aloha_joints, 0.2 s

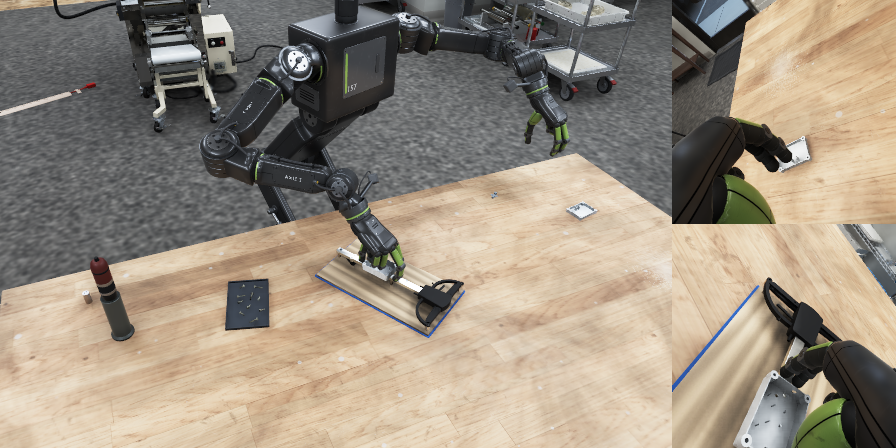R joints 43 67 -55 106 53 -53 30, 496 -323 44, 1 -2 -100, 98 20 0, 85, tips 15 -3 125, 23 98 125, 6 97 125, -10 40 63, -22 40 56. L joints 73 56 -67 106 57 -75 48, 542 260 171, 0 0 -100, -100 0 0, 65, tips 16 -7 125, 24 -87 126, 6 -86 125, -10 -40 66, -21 -39 59. Torso joints 362. Base. Camera 1116 -1030 907, -58 53 -62, 67 74 1
[1.282, 0.980, -1.172, 1.843, 0.986, -1.318, 0.837, 0.68, 0.016, -0.007, 0.125, 0.024, -0.087, 0.126, 0.006, -0.086, 0.125, -0.010, -0.040, 0.066, -0.021, -0.039, 0.059, 0.754, 1.166, -0.959, 1.854, 0.924, -0.925, 0.519, 0.89, 0.015, -0.003, 0.125, 0.023, 0.098, 0.125, 0.006, 0.097, 0.125, -0.010, 0.040, 0.063, -0.022, 0.040, 0.056, 0.362, 0.000, 0.000, 0.000]

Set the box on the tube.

[1.282, 0.980, -1.172, 1.844, 0.986, -1.318, 0.837, 0.67, 0.016, -0.007, 0.125, 0.024, -0.087, 0.126, 0.006, -0.086, 0.125, -0.010, -0.040, 0.066, -0.021, -0.039, 0.059, 0.769, 1.167, -0.954, 1.859, 0.941, -0.949, 0.512, 0.87, 0.015, 0.000, 0.125, 0.024, 0.097, 0.125, 0.006, 0.097, 0.126, -0.010, 0.040, 0.066, -0.021, 0.039, 0.059, 0.362, 0.000, 0.000, 0.000]
